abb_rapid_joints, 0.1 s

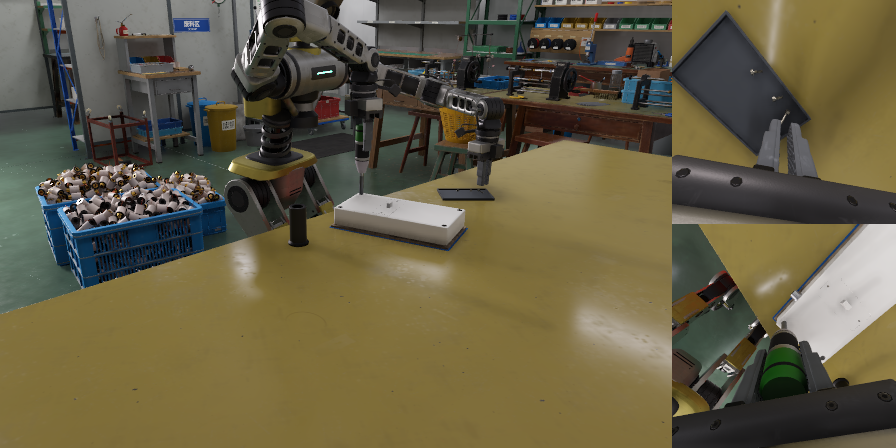R joints 128 32 -117 131 -68 67 27, 295 -99 184, 0 0 -100, 87 -50 0, 36. L joints 67 39 -72 81 -108 90 -160, 512 233 39, 0 1 -100, 31 95 1, 10. Torso joints 351. Base. Camera 976 -1280 490, -51 78 -36, 84 54 0
T_ROB_R: MoveAbsJ [127.9,32.2,-116.9,131.2,-67.8,67.3,26.9], vmax, fine, tool0;
T_ROB_R: g_MoveTo 36.4;
T_ROB_L: MoveAbsJ [67.0,39.4,-72.4,80.6,-108.0,89.9,-159.7], vmax, fine, tool0;
T_ROB_L: g_MoveTo 10.1;
Set_torso [350.9];
Set_base [0.0,0.0,0.0];

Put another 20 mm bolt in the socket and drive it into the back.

T_ROB_R: MoveAbsJ [127.6,32.1,-117.3,131.4,-68.7,66.7,27.3], vmax, fine, tool0;
T_ROB_R: g_MoveTo 26.5;
T_ROB_L: MoveAbsJ [67.1,39.3,-72.4,80.5,-107.9,89.9,-159.8], vmax, fine, tool0;
